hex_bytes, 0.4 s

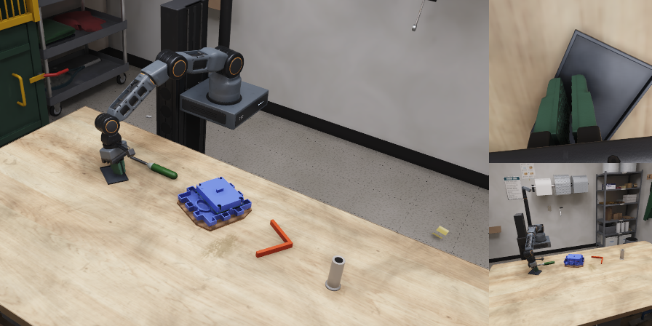R -382 1184 1691, 20 97 -11, -48 0 -88, 7. Base. Camera 1964, 4 55 83, 100 -8 0

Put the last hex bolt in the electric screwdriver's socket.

800800800800800800FF0800800800
